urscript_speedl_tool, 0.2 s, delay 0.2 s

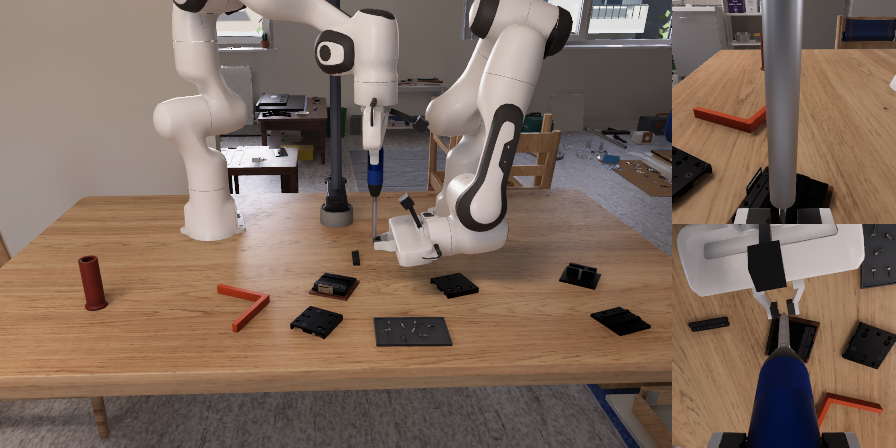R 82 312 1134, 1 100 -1, -14 0 -99, 35. L 94 515 1134, -100 7 -3, -3 0 100, 12. Camera 631, 0 38 92, 100 0 0

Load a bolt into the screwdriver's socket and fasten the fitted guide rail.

speedl(in_tool([-0.049, 0.022, 0.002, 0.04, 0.00, 0.00]), a=5) # right
rq_move(255) # right
speedl(in_tool([-0.016, 0.002, 0.014, 0.13, -0.19, 0.00]), a=5) # left
rq_move(254) # left
